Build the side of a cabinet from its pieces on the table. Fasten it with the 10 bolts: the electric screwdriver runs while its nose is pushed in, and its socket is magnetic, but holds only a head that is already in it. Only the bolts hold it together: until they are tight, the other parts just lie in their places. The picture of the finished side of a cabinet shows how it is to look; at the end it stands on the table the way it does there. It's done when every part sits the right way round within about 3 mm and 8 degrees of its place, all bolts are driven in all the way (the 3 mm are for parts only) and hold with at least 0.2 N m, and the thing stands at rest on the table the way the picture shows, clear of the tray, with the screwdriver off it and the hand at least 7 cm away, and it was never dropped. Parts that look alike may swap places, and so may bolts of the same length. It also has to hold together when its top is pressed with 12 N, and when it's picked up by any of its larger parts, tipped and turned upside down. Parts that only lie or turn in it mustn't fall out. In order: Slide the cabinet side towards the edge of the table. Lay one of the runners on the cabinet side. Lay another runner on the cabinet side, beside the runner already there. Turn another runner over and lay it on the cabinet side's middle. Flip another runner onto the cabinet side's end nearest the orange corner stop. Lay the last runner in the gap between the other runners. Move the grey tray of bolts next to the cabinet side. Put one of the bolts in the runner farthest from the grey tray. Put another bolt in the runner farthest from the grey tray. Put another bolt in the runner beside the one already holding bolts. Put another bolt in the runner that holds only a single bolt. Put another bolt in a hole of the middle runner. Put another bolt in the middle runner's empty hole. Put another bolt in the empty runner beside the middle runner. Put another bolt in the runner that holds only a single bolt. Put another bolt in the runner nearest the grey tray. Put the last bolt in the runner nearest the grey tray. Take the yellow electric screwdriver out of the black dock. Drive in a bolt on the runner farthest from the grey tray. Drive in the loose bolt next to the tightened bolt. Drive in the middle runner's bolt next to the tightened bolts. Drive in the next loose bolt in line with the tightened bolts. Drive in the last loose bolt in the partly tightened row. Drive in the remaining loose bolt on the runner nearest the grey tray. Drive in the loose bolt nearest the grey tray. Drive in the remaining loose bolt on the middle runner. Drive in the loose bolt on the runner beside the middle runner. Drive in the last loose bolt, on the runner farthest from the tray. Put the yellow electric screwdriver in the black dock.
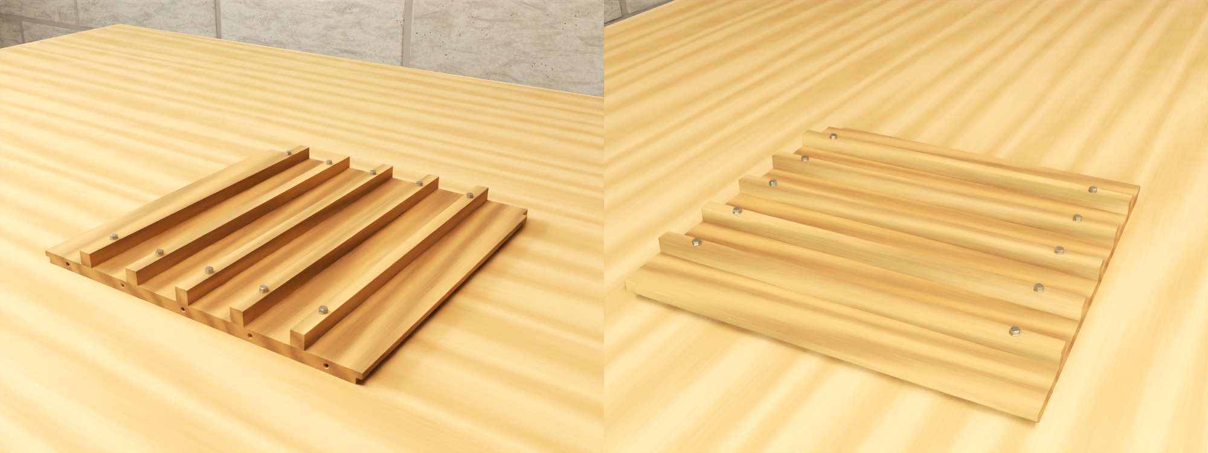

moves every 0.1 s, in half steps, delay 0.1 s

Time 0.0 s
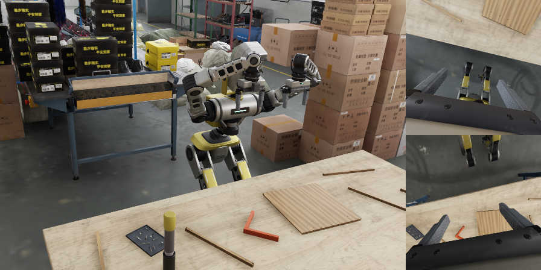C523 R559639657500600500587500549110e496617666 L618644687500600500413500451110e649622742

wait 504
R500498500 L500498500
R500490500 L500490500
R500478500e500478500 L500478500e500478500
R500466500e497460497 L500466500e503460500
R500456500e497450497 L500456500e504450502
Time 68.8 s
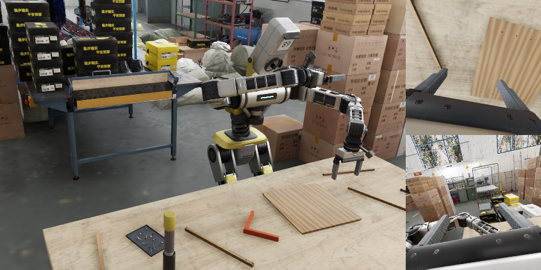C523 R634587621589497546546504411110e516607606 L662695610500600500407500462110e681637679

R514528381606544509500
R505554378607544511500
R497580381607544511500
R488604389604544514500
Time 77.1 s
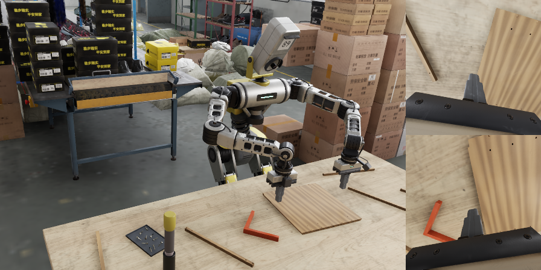C523 R587710579499600500592501538000e519647601 L662710610500600500408500462000e680644679

R500508500
hold
hold
hold
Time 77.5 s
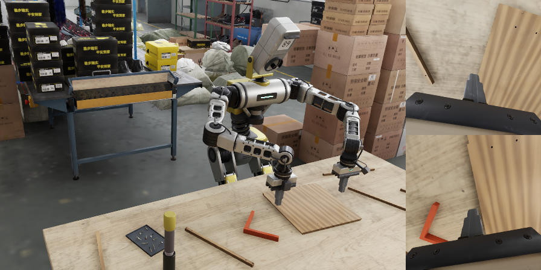C523 R587713579499600500592501538000e520648601 L662713610500600500408500461000e680646679

hold
L500500500
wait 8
R500504500 L500504500
R500514500 L501514499
R499526501 L500526497
R497536500 L499538499
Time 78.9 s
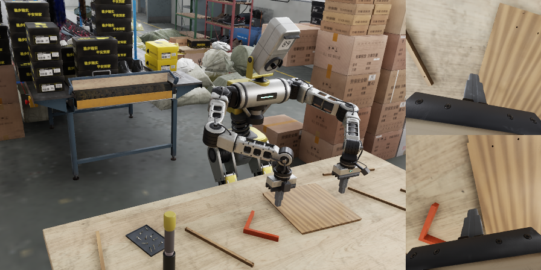C523 R587715579499600500592501538000e520649602 L662715610500600500408500461000e679647679

R499540499 L500542500
R500536500e504508502 L500534500
R506526500 L497524500
R510512502 L492514497
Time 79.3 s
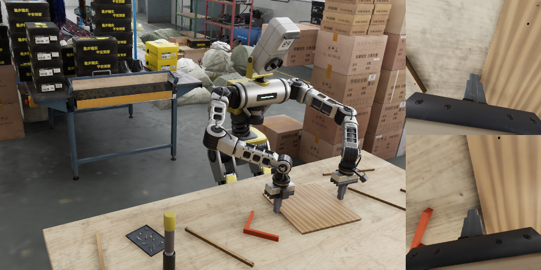C523 R587723579499600501592501538000e520652602 L662723610500600500408500461000e678651678

R513504505 L489508497
R511502506 L486502497
R508500511 L483500502e500492497
R501500524500498497500 L473498518499498501500
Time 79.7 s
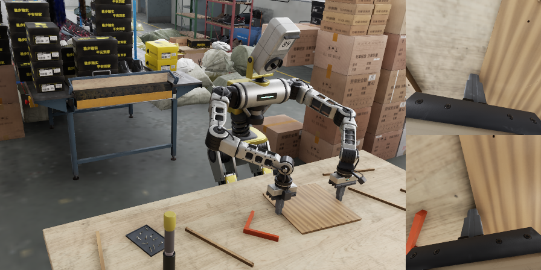C523 R589724580499600500592501538000e523653602 L661724609500600500408501461000e676652677

R495502541500494497500 L462498539499496501500
R490502556501492499500 L455496560500496503500
R487500565503490497500 L450496570498494504500
R489500566504490496500 L450498570498494504500
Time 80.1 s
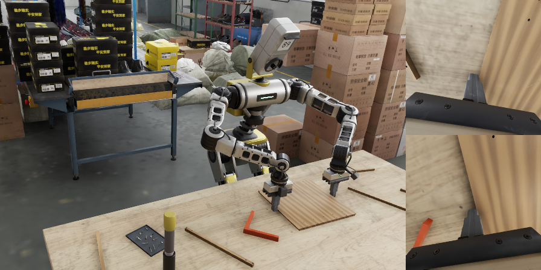C523 R585724587498600499591502541000e518653603 L656724620502600501409502458000e681651682

R487500565504492496500 L449500568500494506500
R487498562503492497500 L452500565500494506500
R489498558503492497500e480496505 L456500558500494506500e515498524
R496498542504494496500 L467498540
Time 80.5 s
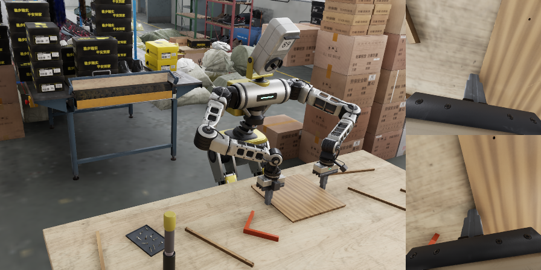C523 R580724598498600498589503546000e511654604 L649724634502600500412502452000e687651691

R505498528504496496500 L475498524500498506500
L483498508
hold
L486498497
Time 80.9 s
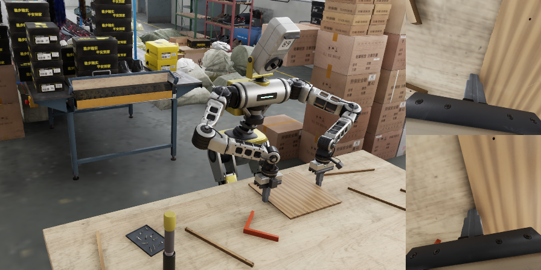C523 R579724602498600499588502548000e509653604 L646724639502600501413502451000e689651694

hold
R511498509502498496500
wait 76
R507498507 L489498497
R504498504 L494498500
R496496498 L501494504
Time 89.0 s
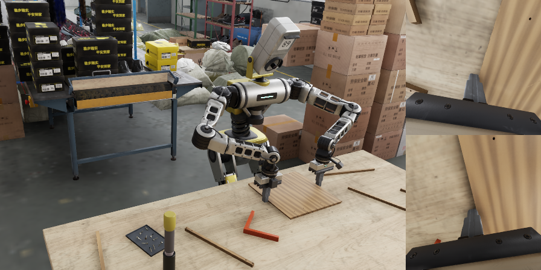C523 R579724602498600499588502548000e509653604 L646724639501600501413502451000e689651694

R486490491 L514490509
R479478487 L521478510
R480466491 L517462509
R482450493499500499500 L514450509500494500514
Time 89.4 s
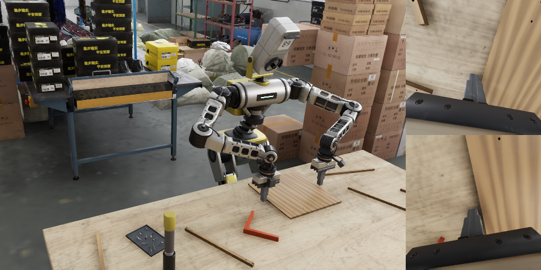C523 R576722600500600500587500549000e506651605 L649722641500600500413500451000e691649697

R480434491497500497500 L517444512500486500507
R473424492494500497500 L525450520500474500508
R463418494490500496500 L533462532500460500500
R456420492489500494500e442458523 L540474539500450500509
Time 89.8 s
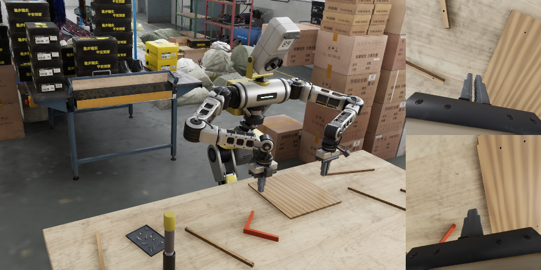C523 R571708598501600497587500549000e499646606 L653711644500600500419500442011e694644702

R452428493489500494500 L544480543500446500500
R458444493490500496500 L546486545501444501508
R470464495494500497500 L547490546503444500500
R485478495496500498500 L549492545501444499506
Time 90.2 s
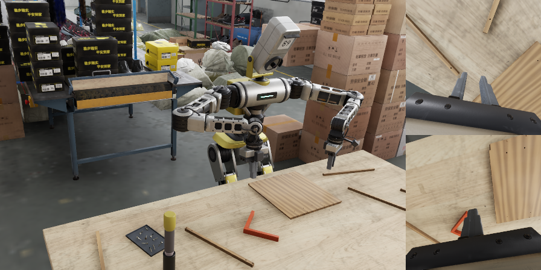C523 R561693597506599489587500549000e486638612 L662706653500600500448500415028e698642715

L547494543500444500500
R501498499500500500500 L547496543500444500500
R501500499 L547500543500444500500
L543508542500448500500
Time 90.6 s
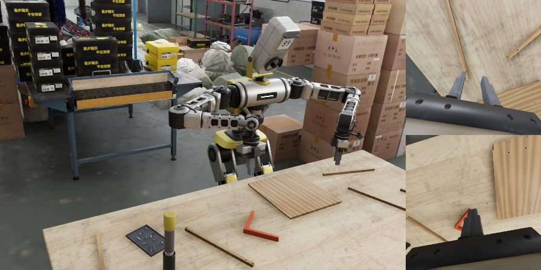C523 R560690597507599487587500549000e484637614 L673704663500600500489500401034e699640729

L537518539500456500500
L529526530501466499504
L519534517501478499500
L510534507500490500500
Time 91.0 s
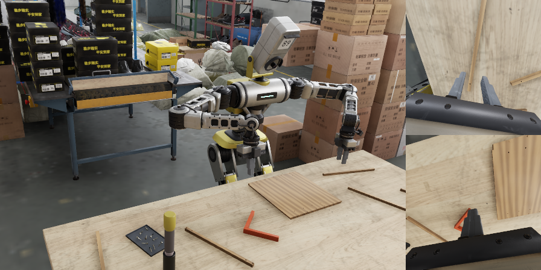C523 R560690596507599487587500549000e484637614 L681708671500600500523500403034e698640740

L504526502
L503514500500500500504
L501506499500500500504
hold
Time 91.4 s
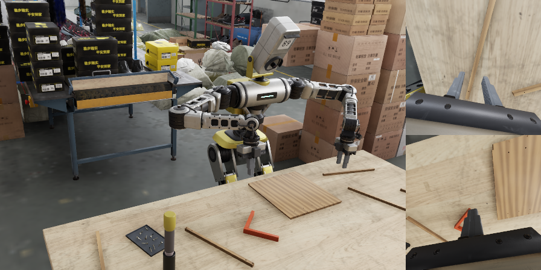C523 R560690596507599487587500549000e484637614 L683714672500600500528500404038e698641740

hold
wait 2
L500500500500500500503
hold
L500500500500500500496
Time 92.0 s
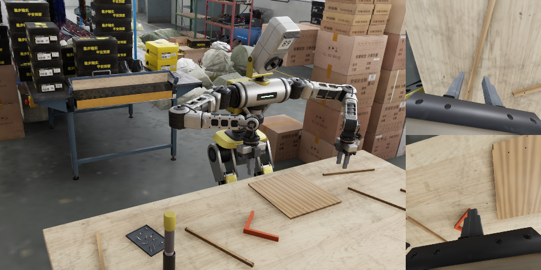C523 R560690596507599487587500549000e484637614 L683714672500600500528500404041e698641740

hold
hold
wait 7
L500506500500500500496
L501518499
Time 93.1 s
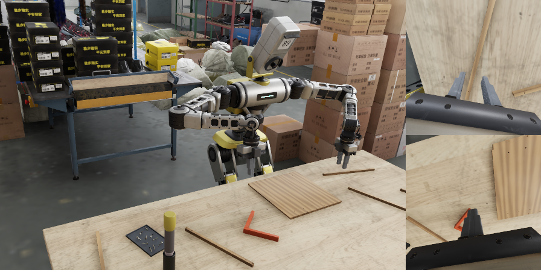C523 R560690596507599487587500549000e484637614 L683714672500600500528500404036e698641740

L503530500500500500494e502502493
L504540502
L504538502
L500528503
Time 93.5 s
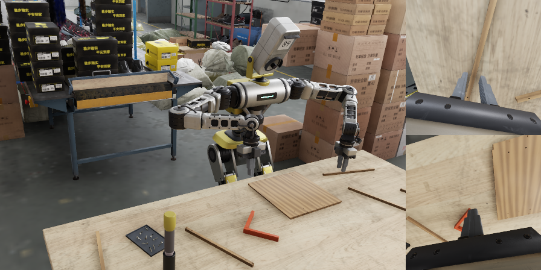C523 R560690596507599487587500549000e484637614 L683720672500600500528500404026e698642739

L500514500
hold
L500500500500502500503
L500500500500502500474
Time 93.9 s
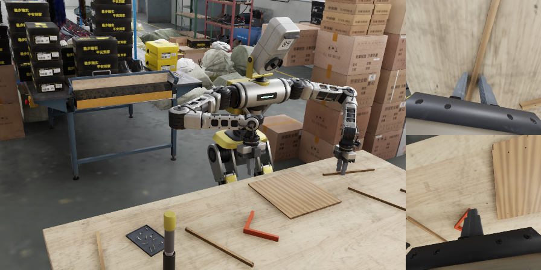C523 R560690596507599487587500549000e484637614 L683724672500600500528500404026e698643738

hold
hold
hold
hold
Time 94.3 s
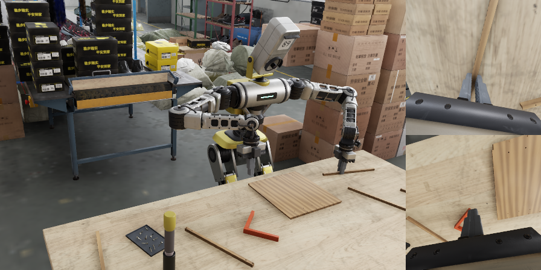C523 R560690596507599487587500549000e484637614 L683724672500600500527500404009e698643738

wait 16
L500494500
L499486501
L497470500
L497454497
L489448491500508500500
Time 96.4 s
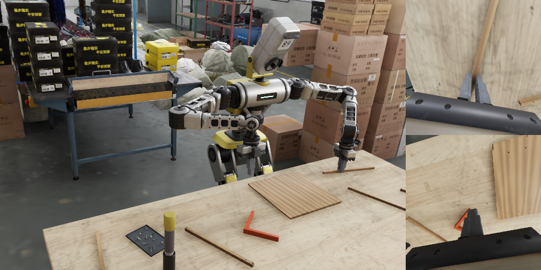C523 R560690596507599487587500549000e484637614 L683719672500600500527500404009e698642739

L472448482500520500500
L447454473500536500500
L422462464501548501500e505496442
L407474461501556501500
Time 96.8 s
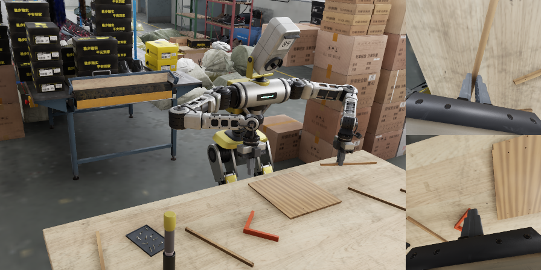C523 R560690596507599487587500549000e484637614 L676709669500600500512500401009e699641736

L406484460500558500500
R500500500 L407488461500560500500
L407490461500560500500e486502405
L410496459500560500500
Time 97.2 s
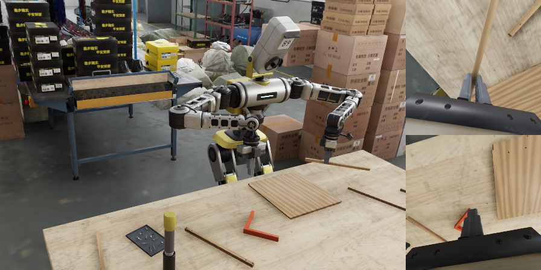C523 R560690596507599487587500549000e484637614 L656705660500600501468501405009e698642718

L415502454500560500500
L419510453500558503500
L426522455500556503500
L440530461500546500500
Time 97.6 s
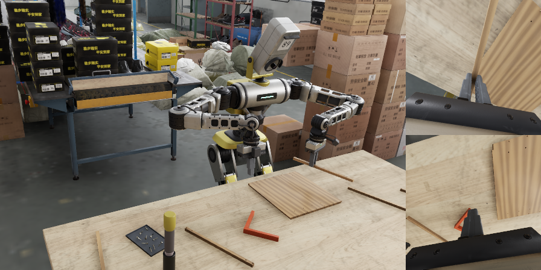C523 R560690596507599487587500549000e484638614 L637705650500600501430501429009e692643697

L458536471499534499500e468512453
L476540481499520501500
L490542490
L499534496
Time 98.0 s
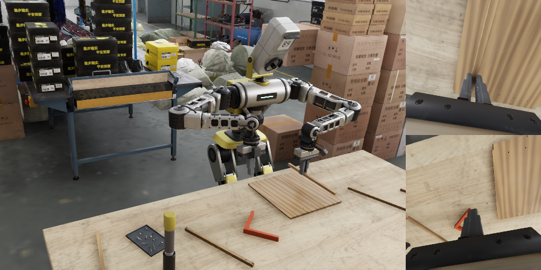C523 R560690596507599487587500549000e484637614 L627714643500600501413500451009e684648685

L503522497
L501512499
hold
hold
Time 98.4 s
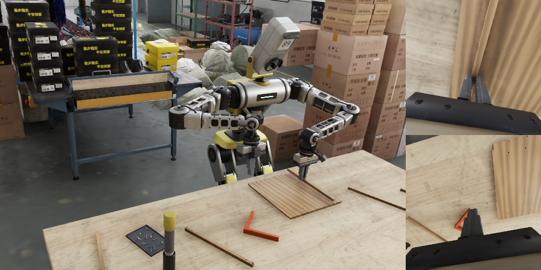C523 R560690596507599487587500549000e484637614 L627718643500600501413500451009e684650686

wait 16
L501502499
L504504499500502500500
L506504497
L504502499
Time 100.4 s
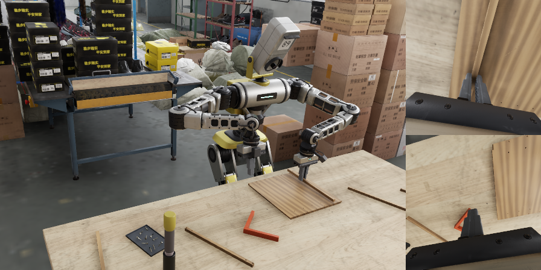C523 R560690596507599487587500549000e484637614 L628719643500600501413500451009e684650686

L500502500
L500504500
L500504500
L501504499
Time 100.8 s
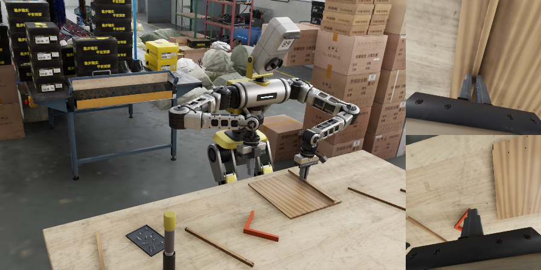C523 R560690596507599487587500549000e484637614 L628719643500600501413500451009e684650686

hold
L501504501
L500504503500502500500
L500502503500500500500
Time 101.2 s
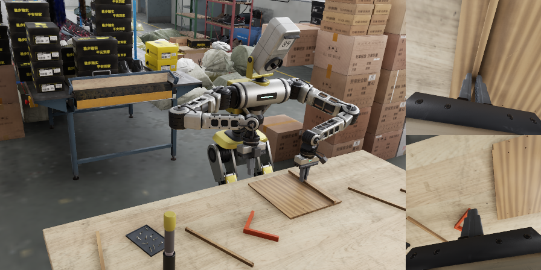C523 R560690596507599487587500549000e484637614 L629720643500600501413500451009e684651686

L499502501
L497504500500500500500
L496504498
L497502497
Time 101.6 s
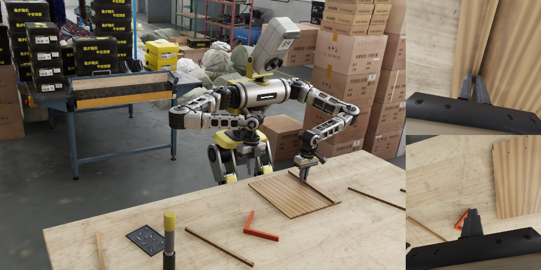C523 R560690596507599487587500549000e484637614 L628721643500600501412500452009e684651686

L499502499
L500504500
L501504501
hold
hold
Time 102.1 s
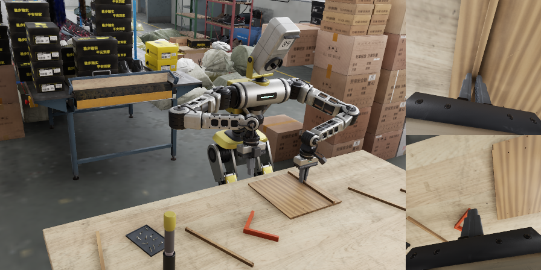C523 R560690596507599487587500549000e484637614 L628721643500600500413500451009e684651686

hold
hold
Le488584531
hold
hold
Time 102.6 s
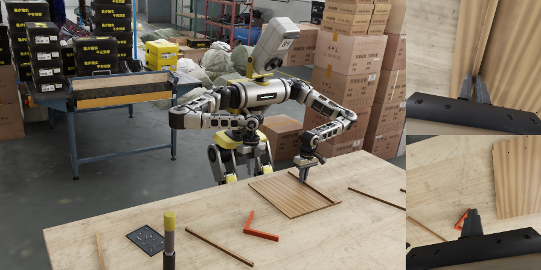C523 R560690596507599487587500549000e484637614 L628721643500600501413500451010e683658688

hold
hold
hold
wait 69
L500504500500500500514
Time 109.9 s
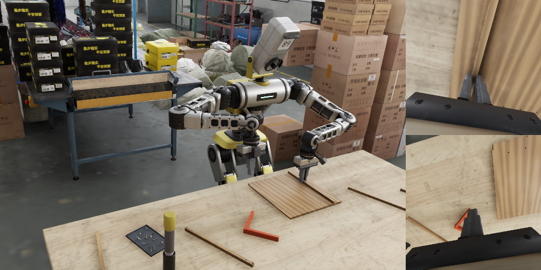C523 R560690596507599487587500549000e484637614 L628721643500600501412500452009e682662690

L500504500500500500511
hold
hold
L500494500
L500486500
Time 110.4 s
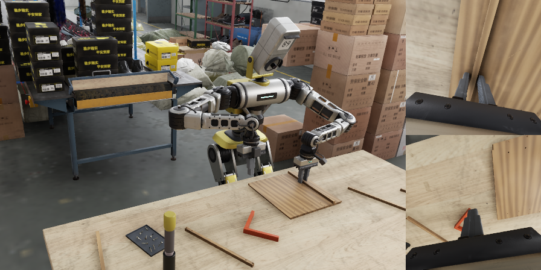C523 R560690596507599487587500549000e484637614 L628722643500600501412500452020e682662690

L501472499
L503456500
L514448495500498500505
L534448489500496500500
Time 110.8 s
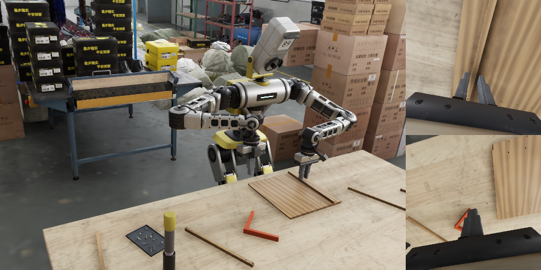C523 R560690596507599487587500549000e484637614 L629714642500600500413500452020e684658690

L556454483500492500500
L574466476500488500500
L588476471500488500504
L593480469500486500500
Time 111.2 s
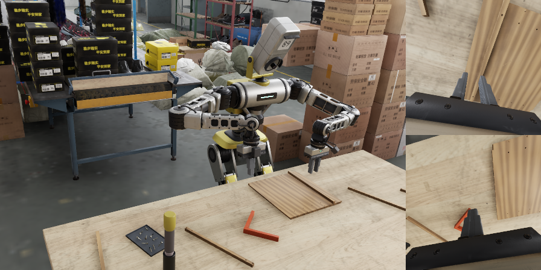C523 R560690596507599487587500549000e484637614 L640706639500600500415500447025e687654693

L594482471500486500503
L594490471501486499500e512478513
L595494469501486499503
L603494468499486499500
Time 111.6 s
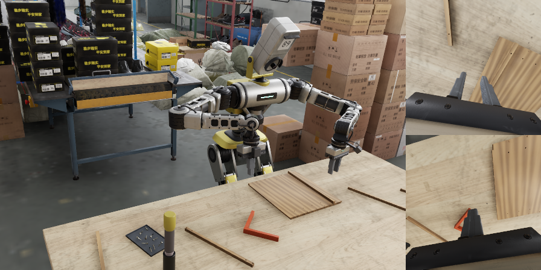C523 R560690596507599487587500549000e484638614 L663702631499600501422500437035e691649697

L604498470499486499500
L603506468499486499500
L595514469499486499500
L587524475499486499500
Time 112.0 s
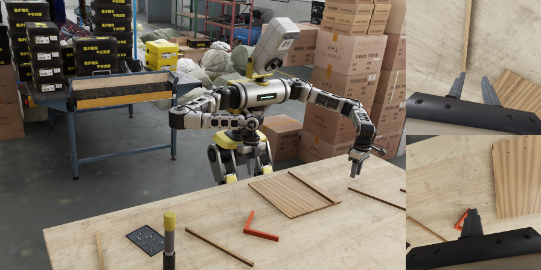C523 R560690596507599487587500549000e484638614 L683702625499600500429500430035e691648697

L570532480499490499500
L544542488500494497500
L521542493
L504532496
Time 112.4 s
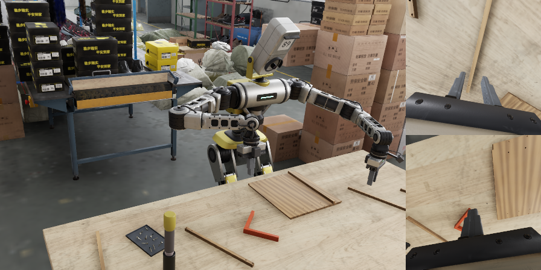C523 R560690596507599487587500549000e484638614 L698709621500600500434500424035e688649692

L497520497
L497508500500500500500
L500502500
hold
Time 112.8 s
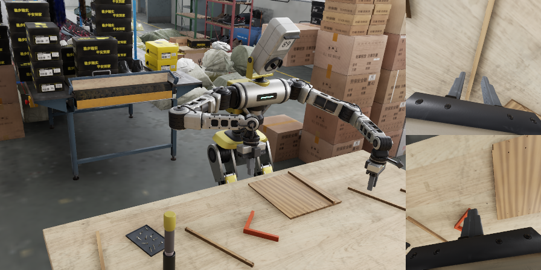C523 R560690596507599487587500549000e484638614 L699713621500600500435500424035e687651691

hold
hold
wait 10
L500506500500500500497
L499520499500500500507
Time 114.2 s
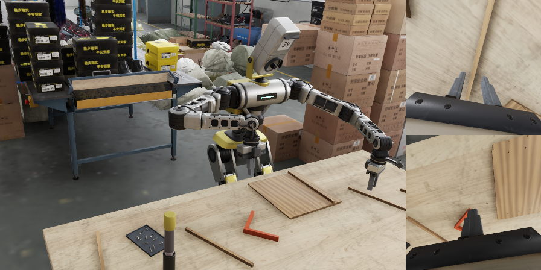C523 R560690596507599487587500549000e484638614 L699713621500600500435500424035e687651691

L499534499500500500493
L499542499
L499538499
L501526499e497504497
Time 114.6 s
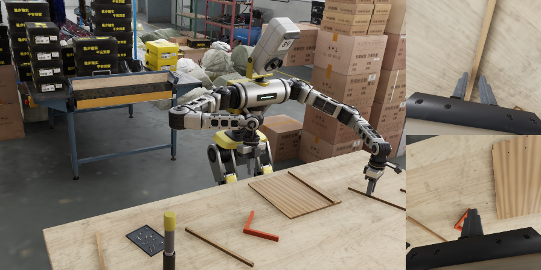C523 R560690596507599487587500549000e484638614 L699722620500600500435500424025e685655690

Re500494500 L501514501
hold
L500500500499500501503
hold
